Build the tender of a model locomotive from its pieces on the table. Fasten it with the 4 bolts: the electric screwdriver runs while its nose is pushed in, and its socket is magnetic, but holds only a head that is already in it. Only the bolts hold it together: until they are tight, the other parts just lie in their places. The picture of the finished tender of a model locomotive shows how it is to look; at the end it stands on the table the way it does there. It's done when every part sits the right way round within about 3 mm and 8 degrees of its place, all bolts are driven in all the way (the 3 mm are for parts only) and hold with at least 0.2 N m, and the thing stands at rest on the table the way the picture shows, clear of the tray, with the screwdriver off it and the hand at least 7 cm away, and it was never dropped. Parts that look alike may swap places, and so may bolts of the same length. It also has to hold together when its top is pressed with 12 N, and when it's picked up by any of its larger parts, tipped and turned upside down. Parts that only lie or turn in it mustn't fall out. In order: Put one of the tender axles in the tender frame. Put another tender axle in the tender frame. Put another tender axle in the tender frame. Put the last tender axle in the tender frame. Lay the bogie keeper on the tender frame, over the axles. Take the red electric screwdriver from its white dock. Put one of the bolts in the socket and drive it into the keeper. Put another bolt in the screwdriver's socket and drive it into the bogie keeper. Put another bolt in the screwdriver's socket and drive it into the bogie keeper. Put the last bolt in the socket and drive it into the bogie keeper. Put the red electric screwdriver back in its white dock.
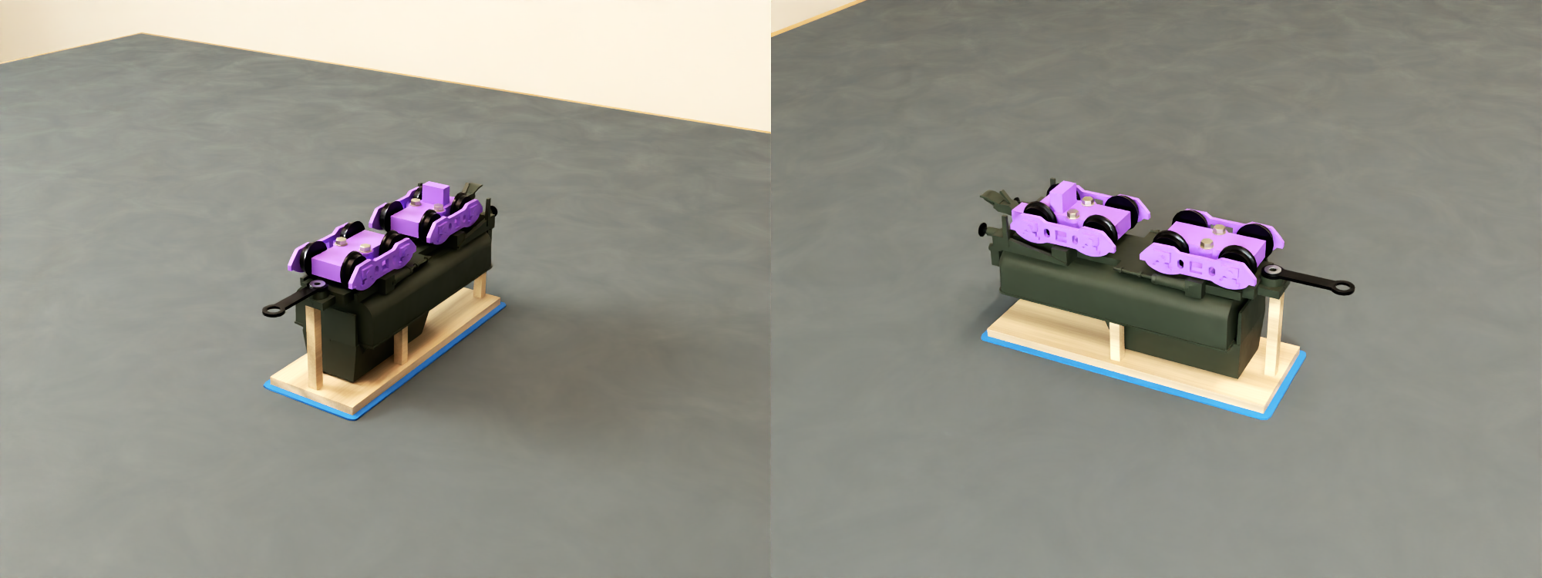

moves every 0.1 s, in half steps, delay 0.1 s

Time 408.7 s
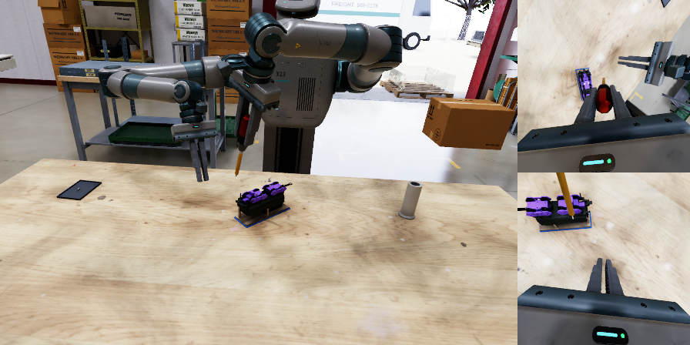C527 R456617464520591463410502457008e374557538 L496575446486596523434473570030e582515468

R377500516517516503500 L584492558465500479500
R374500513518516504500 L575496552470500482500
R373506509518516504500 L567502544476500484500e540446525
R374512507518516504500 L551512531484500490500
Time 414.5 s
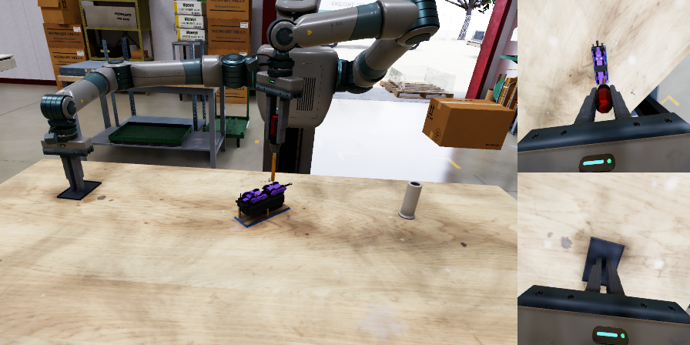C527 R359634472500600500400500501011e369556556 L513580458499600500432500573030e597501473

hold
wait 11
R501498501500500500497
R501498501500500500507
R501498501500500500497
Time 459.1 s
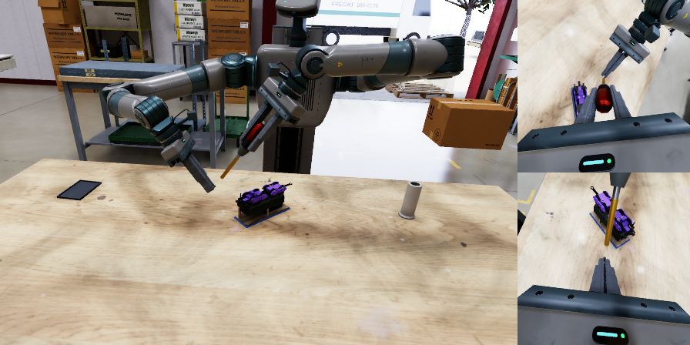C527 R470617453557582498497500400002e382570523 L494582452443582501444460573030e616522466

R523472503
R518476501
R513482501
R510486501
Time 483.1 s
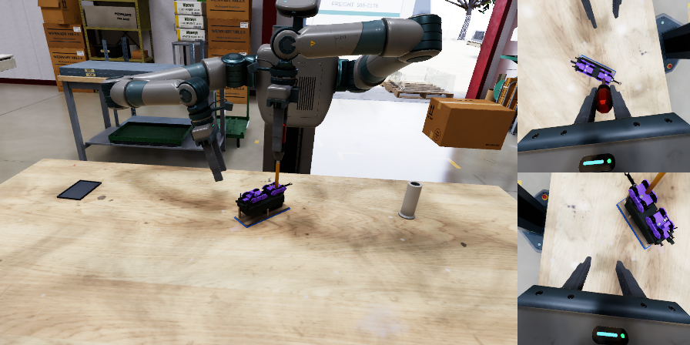C527 R473617475528596499496500400060e383564520 L516584455499600500528500596030e600511468

hold
hold
hold
hold
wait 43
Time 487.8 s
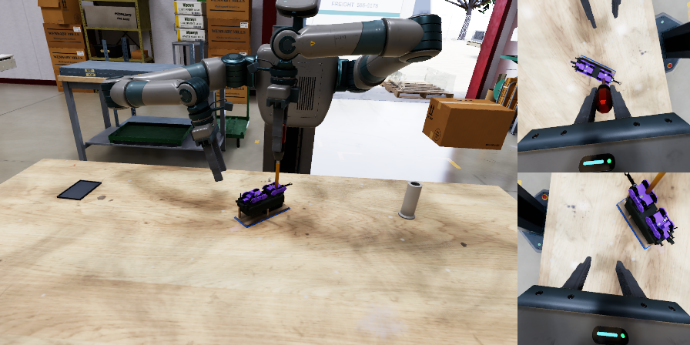C527 R473617475528596499496500400060e383564520 L516584455499600500528500596030e600511468

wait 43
L503504503
L501500501
L501496501
L503494500
L504494501
L504492501
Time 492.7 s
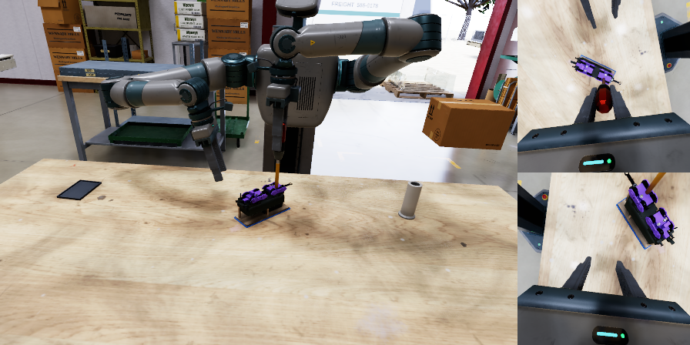C527 R473618475528596499496500400060e383564520 L516584455499600501528500596030e600511468

L503488503
L501486504
L501482504
L503484503
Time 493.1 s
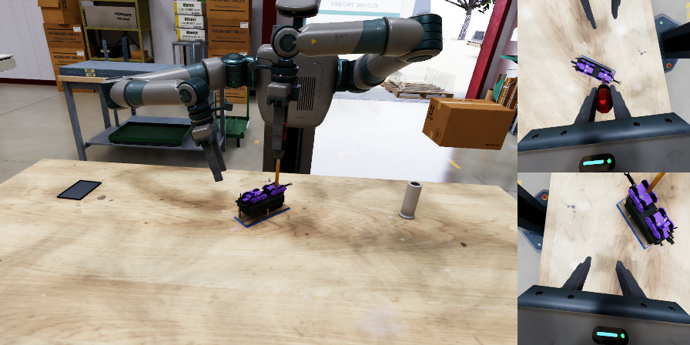C527 R473617475528596499496500400060e383564520 L516582455499600500528500596030e600511468

L506476500
L510458499
L531446500
L564448504e555476515
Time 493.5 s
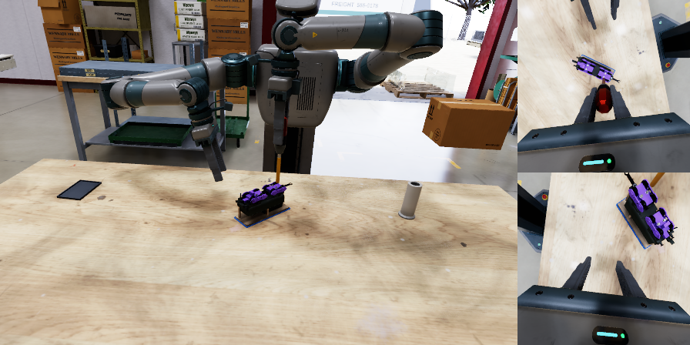C527 R473617475528596499496500400060e383564520 L518577455499600500528500596030e602508469

L598464507
L616478505
L626486504e613502522
L629488504
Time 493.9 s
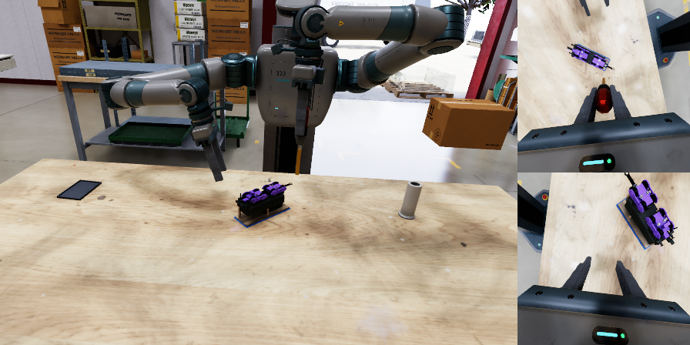C527 R473617475528596499496500400060e383564520 L536572455498600500528501596030e619506473

L630486508
L632486510e615512541
L632486507500500500500
L633492503
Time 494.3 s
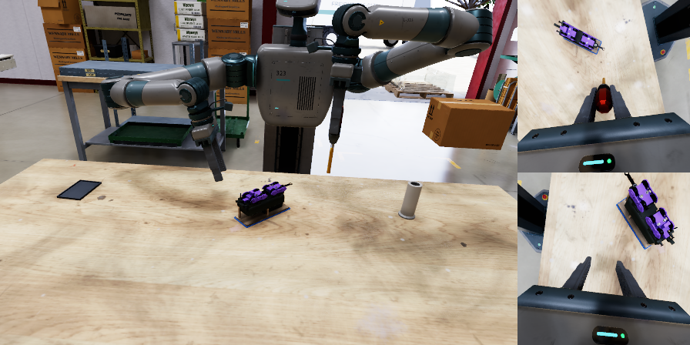C527 R473617475528596499496500400060e383564520 L559570456498600500528501596030e640508480

L632494501e603524552
L630494500
L629488501
L629484504e589524563
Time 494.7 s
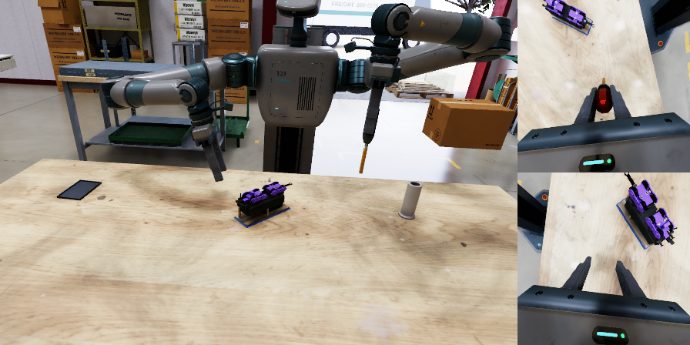C527 R473617475528596499496500400060e383564520 L582569456498600500528501596030e659513490

L632484504499500499500
L633484503
L626490501e571530565
L613498503
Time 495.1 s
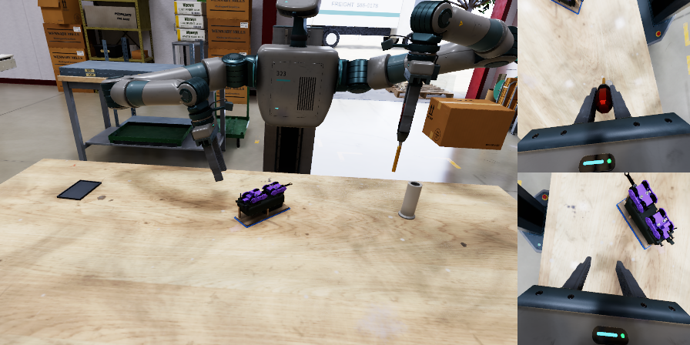C527 R473617475528596499496500400060e383564520 L605567456498600499528501596030e674518503

L585516503
L552534501
L523538500
L506524500
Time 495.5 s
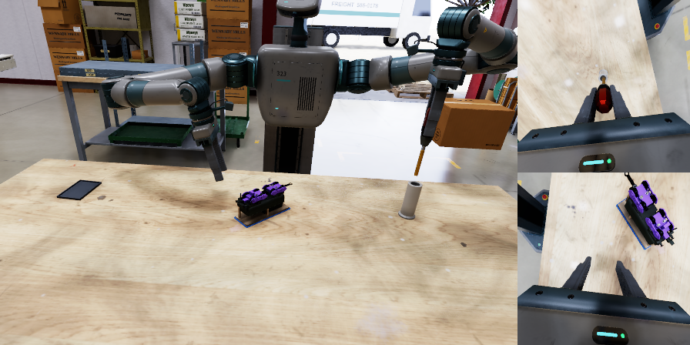C527 R473617475528596499496500400060e383564520 L616572456499600499528501596030e680523509

hold
hold
hold
hold
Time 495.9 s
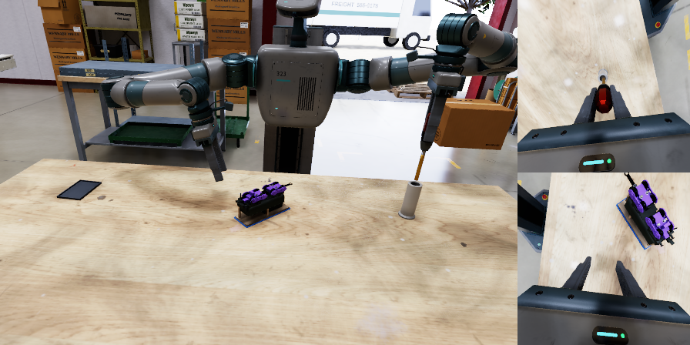C527 R473617475528596499496500400060e383564520 L616573456499600499528501596030e681524509

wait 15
L500502503
L500522500
L500548497e501516496
L500570494
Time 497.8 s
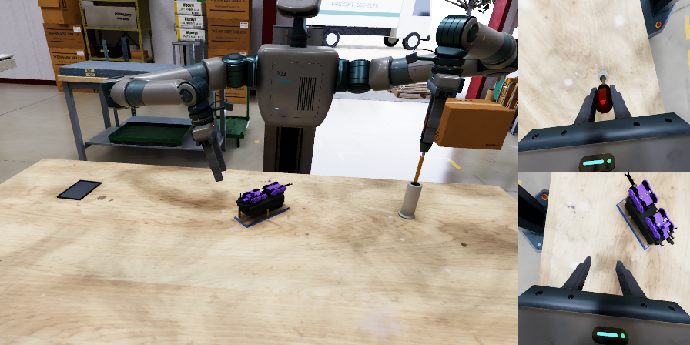C527 R473617475528596499496500400060e383564520 L616577456499600499528501596030e681525509

L499582496
L500584500
L500578503
L499564501
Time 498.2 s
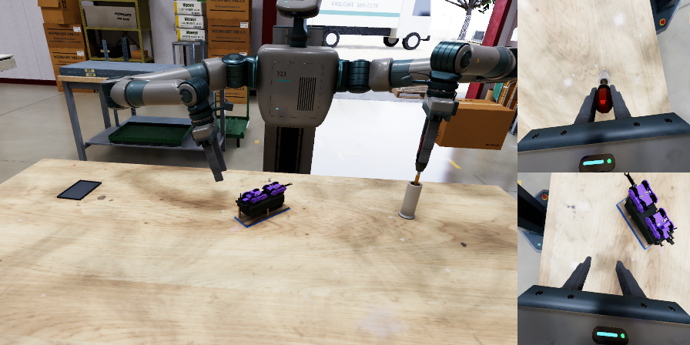C527 R473617475528596499496500400060e383564520 L616592455499600500528501596030e682531508

L496550501e500516494
L497534500
L497522500
L500514500
